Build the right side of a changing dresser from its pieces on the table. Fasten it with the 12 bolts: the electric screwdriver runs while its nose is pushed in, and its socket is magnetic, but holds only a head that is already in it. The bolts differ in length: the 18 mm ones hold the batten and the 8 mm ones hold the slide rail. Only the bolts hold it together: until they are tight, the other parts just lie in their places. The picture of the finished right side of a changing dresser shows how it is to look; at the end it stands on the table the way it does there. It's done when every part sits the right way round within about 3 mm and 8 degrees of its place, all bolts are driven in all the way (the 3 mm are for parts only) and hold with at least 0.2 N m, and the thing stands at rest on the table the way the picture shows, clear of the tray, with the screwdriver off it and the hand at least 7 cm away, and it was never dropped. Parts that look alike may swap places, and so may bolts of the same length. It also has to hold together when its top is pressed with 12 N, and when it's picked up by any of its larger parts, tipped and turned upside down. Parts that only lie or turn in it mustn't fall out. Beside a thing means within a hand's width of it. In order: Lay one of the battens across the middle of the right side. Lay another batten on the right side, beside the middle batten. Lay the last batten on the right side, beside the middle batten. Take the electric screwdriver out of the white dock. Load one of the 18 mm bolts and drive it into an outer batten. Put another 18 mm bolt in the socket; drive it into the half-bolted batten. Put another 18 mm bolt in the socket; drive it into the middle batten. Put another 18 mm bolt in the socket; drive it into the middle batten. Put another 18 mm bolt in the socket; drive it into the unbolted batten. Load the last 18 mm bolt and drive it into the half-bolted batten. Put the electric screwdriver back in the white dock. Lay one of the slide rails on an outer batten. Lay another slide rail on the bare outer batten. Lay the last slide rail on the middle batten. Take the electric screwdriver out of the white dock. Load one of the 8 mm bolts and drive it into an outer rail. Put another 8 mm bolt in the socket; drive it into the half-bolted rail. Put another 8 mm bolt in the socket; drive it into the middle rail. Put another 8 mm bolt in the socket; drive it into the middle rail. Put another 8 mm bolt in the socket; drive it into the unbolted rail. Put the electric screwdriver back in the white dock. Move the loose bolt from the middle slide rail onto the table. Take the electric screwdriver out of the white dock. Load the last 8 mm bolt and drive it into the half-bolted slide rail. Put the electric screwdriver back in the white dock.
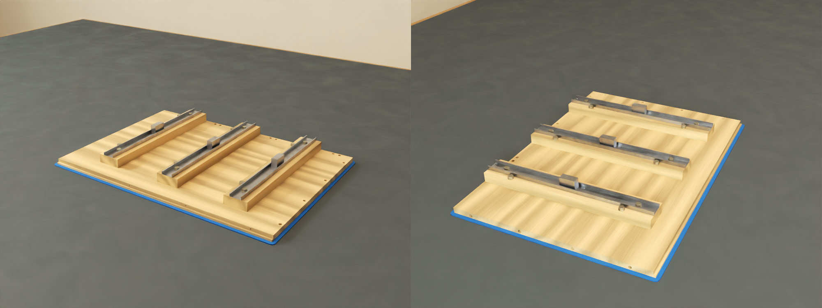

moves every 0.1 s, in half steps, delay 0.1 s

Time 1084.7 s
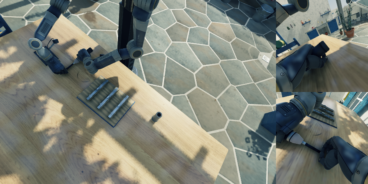C563 R408727387519597515567499426000t518539605i519551607m507545563r490543556l478542551e404657465 L437728426491586550562544435000t536437603i519465571m505466571r491470567l479471565e523670403

L497496491t497497498
Lt497496498
L497494492
Rt501502499i500498499m500500501r500500501 Lt499498499
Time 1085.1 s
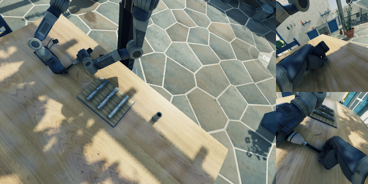C563 R408727387519597515567499426000t517539605i519552607m507545563r490543556l478542551e404657465 L437728426492586550562544435000t535436602i519465571m505466571r491470567l479471565e523670403

R508500504m500500502r500499502l500499501
Rm500499503l500499502 L500494494
Rt502503499r500499502 L501494496
R506500506t502505498i501496498m500500501 L499494498t498497499
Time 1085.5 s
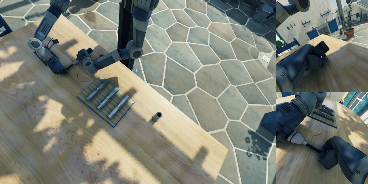C563 R408727387519597515567499426000t517539605i519552608m507544565r490542558l478541552e404657465 L438728425492586550562544435000t536437603i519465571m505466571r491470567l479471565e523670403

Rm500501499r500500499l501500500 L502494499
Rt502506497i501495497r500501498l501501499 L503496501t497496498m501491487
Rt502505498i501495498m500500498l500501499 L503496501i502491486
Rt500502499i500498499m500499500r499500500 L503496501
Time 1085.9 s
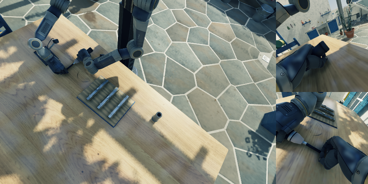C563 R409727387519597515567499426000t518540605i519552608m507545564r490542557l479541552e404657465 L438728426492586551562544435000t535436603i519465571m506466571r491470567l479471565e524671404

Rt500499500i500501500m500500501r500499501l500499501 Lt499498499m500491487l499488480
Rt500498500i500502500l500499501
Rt500497500i500503500m500500501
R503498501t500495501i499504500
hold
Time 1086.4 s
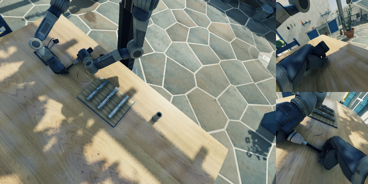C563 R409728388519597515567499426000t517538605i519554607m507544565r490542558l478541553e404657466 L438727426492586550562544435000t536437603i520465571m506466571r491470567l479471565e524671404

Ri500503500
Rt500498500i500501500
hold
hold
Rt500499500
